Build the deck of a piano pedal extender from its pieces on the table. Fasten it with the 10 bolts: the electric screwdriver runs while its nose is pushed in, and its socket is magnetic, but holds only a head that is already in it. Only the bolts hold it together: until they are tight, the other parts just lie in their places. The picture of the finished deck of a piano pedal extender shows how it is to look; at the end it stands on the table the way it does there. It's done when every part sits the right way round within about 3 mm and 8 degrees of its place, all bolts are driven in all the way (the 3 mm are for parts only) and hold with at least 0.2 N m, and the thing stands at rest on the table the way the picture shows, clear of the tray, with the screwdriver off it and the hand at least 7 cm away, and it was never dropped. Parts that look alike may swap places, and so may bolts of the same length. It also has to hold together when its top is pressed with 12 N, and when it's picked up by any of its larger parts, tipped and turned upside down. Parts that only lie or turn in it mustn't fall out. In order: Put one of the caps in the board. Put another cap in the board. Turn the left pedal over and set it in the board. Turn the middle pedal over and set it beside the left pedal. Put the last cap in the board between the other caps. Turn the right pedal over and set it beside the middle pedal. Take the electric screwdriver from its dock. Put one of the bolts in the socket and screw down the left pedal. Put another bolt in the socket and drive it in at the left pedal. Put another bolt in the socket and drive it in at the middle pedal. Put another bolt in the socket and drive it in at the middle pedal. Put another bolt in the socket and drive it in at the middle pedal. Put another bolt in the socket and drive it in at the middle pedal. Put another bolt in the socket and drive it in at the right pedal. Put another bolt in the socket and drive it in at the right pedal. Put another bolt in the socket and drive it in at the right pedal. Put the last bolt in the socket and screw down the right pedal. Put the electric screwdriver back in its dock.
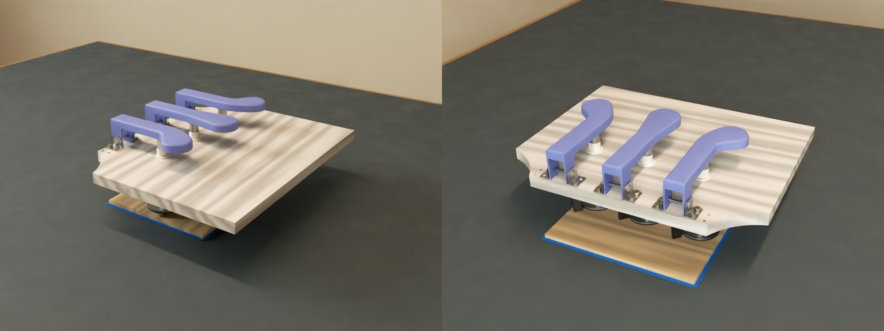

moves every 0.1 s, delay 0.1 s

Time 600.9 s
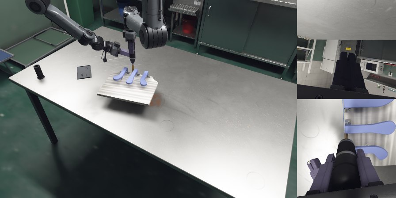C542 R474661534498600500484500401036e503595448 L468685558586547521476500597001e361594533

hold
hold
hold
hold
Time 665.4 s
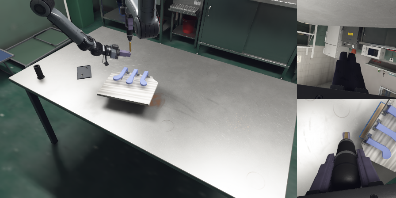C542 R468638560498600499537500407036e496598474 L469685559592531524475499597001e366596530

hold
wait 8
R500499500
R500500500
hold
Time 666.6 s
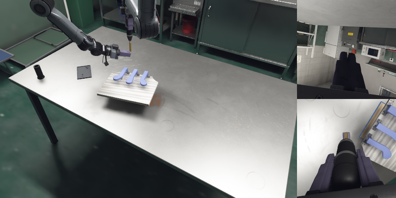C542 R468638560498600499536500407036e496598474 L469685558592531524475499597001e366596530

R500500500
hold
R500500500
hold
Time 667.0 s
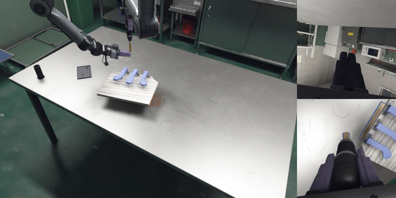C542 R468639560498600499536500407036e496598474 L469685558592531524475499597001e366596530

hold
R500499501
hold
R500500500
hold
R500500500
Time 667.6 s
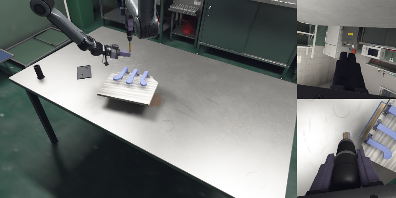C542 R468639560498600499536500407036e496598474 L469685558592531524475499597001e366596530

hold
hold
R500499500
hold
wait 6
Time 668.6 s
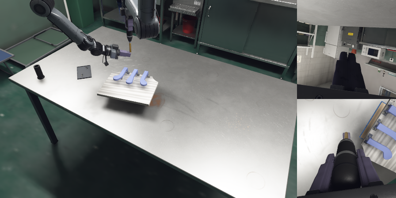C542 R468640560498600499536500407036e496598474 L469685558592531524475499597001e366596530

hold
hold
hold
hold
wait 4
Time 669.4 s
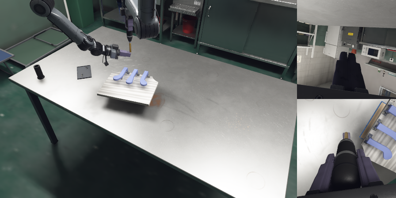C542 R468640560498600499536500407036e496598474 L469685558592531524475499597001e366596530

hold
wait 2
L500501500500500500520
hold
R500499501
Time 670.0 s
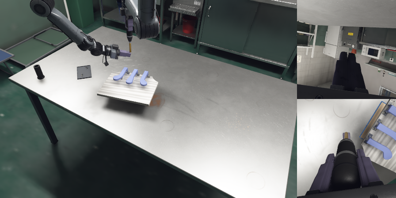C542 R468640560498600499536500407036e496598474 L469685558592531524475499597001e366596530

hold
hold
hold
hold
hold
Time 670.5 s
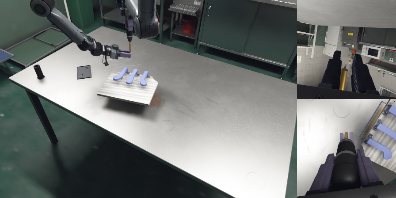C542 R468640561498600499536500407036e496598474 L469685558592531524475499597021e366596530

hold
hold
hold
hold
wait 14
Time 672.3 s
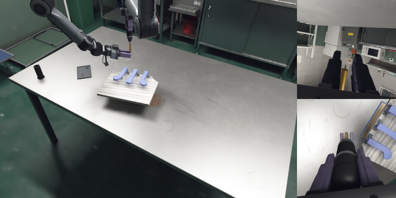C542 R468640561498600499536500407036e496598474 L469685558592531524475499597021e366596530

hold
hold
hold
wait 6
R501497497500501500500 L495500499498500500506
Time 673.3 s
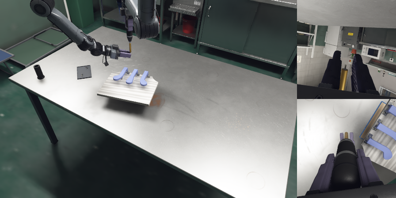C542 R468640561498600499536500407036e496598474 L469685558592531524475499597021e366596530

R505494491500505500500 L482503497494499500500
R510496483500510500500e512500484 L470507495486495502500
R515504472500514500500 L464510495473490503500
R519509466500517500500 L463511497463486504500e469490498
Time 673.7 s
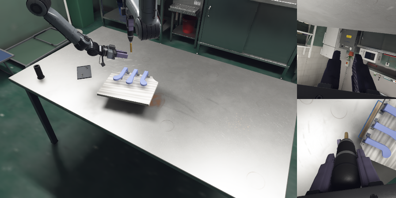C542 R471639557498600500529500404036e499598470 L462687557591535523472510595027e361594529

R520511464499519500500 L461512499460484505500
R520511466499519500500 L461512500461482506500
R519512466500518500500 L461512499462479507500
R517514470500516500500 L461512498464477507500
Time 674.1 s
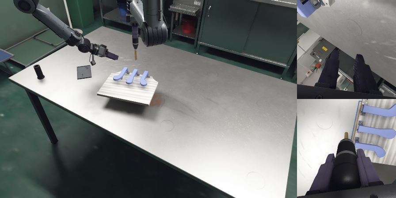C542 R480644540497600500498500400036e505596450 L443691556581556518446559560027e346589526

R511517480500511499500 L460512499465476508500
R506520490500505499500 L460512500467474509500
R503520497 L461511501468472509500
R501516499 L461512498469470509500
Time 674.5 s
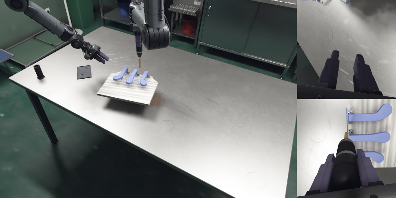C542 R485651533498600501485501401036e505594443 L428695556568572513427568508027e340587523

L460511499472469511500
R500501500 L460511498474468512500e494496493
L460511498475466512500
L459510499477465513500
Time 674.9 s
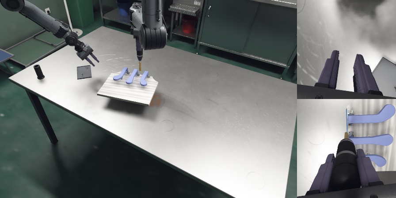C542 R485656532498600501485501401036e503594443 L409700556548587505432541439027e337585519

L460510499479464514500
L462513499482466513500
L469517499487471511500
L478521499491479509500
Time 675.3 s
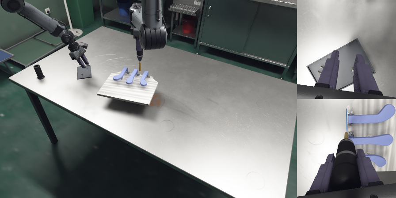C542 R485656533498600501485501401036e503594443 L394705557531595499464510407027e338585516

L491523499496490505500
L498520500
L500510500
hold
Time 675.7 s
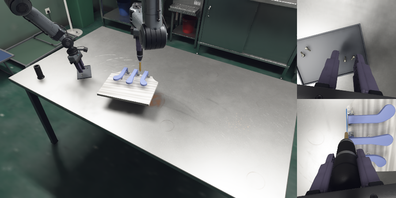C542 R485656533498600501485501401036e503594443 L388715557523597496483500402027e346590517

hold
hold
hold
hold
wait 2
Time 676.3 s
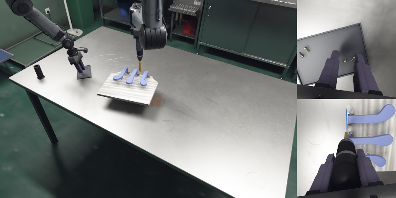C542 R485656533498600501485501401036e503594443 L388715557523597496482501402027e345589517

hold
hold
hold
hold
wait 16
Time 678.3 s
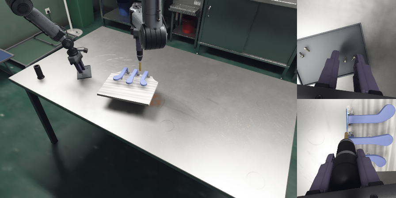C542 R485656533498600501485501401036e503594443 L388715557523597496482501402027e345589517

hold
hold
hold
hold
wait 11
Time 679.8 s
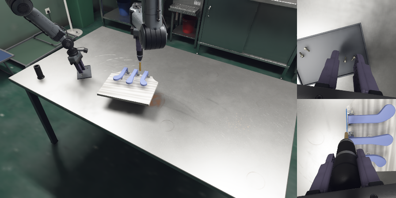C542 R485656533498600501485501401036e503594443 L388715557523597496482501402027e345589517

hold
hold
R499500499 L499501500500500502485
R497504495 L497503501501499509500e501501501
R496507493 L494504502502499515500
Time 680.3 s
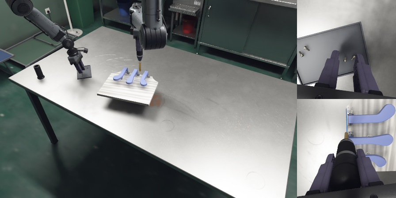C542 R484657532498600501485501401036e503594442 L387716557517598497483500401027e346590517

R498505495 L492505501503499521500
R499502499 L491505501504498523500
R500501500 L493505501504498520500
R499500501 L493505501503499515500
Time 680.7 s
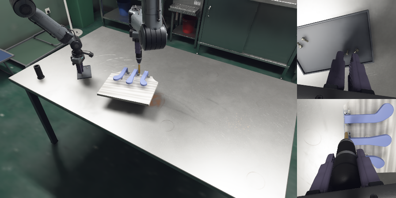C542 R484659530498600501485500401036e502594441 L384718557490600501485500401012e349591517

R499500501 L496506501501500509500
R499500500 L499506500500500504500
R499500500 L500505500
R499500500 L500504500
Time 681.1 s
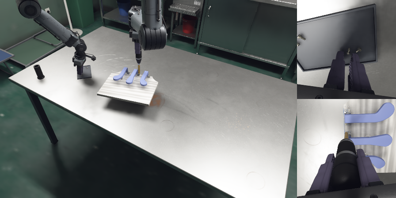C542 R483660530498600501485500401036e502594442 L382721558479598503485500401012e355593519

hold
R500499501500501501500 L501501501500500500487
R500500500
hold
